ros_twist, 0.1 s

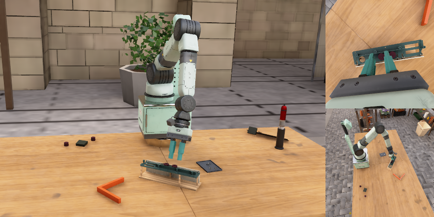R 487 -54 115, 32 -23 -92, -58 -81 0, 28. Camera 1820 -398 693, -94 20 -26, 20 98 3

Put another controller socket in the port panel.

twist: {linear: {x: -0.007, y: -0.010, z: 0.000}, angular: {x: 0.04, y: -0.01, z: -0.04}}
gripper: {position: 0.028}
